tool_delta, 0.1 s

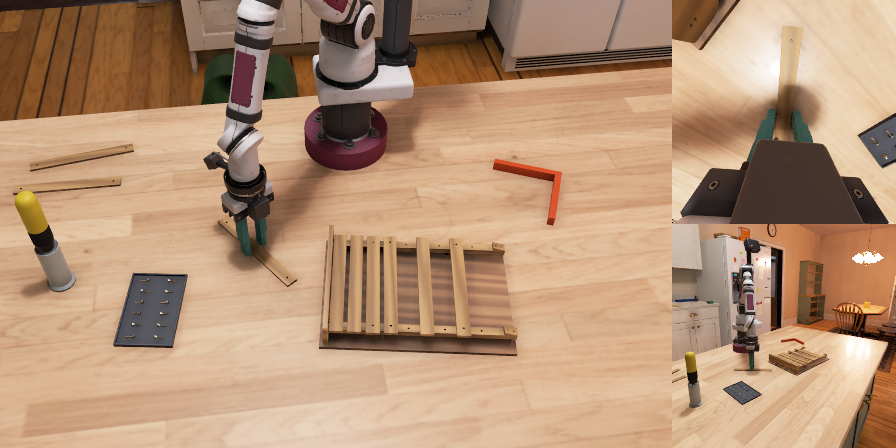R -147 980 852, 0 100 0, -74 0 -67, 24. Camera 995, 0 74 68, 100 0 0

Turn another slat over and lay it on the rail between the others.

R500500500500500500495
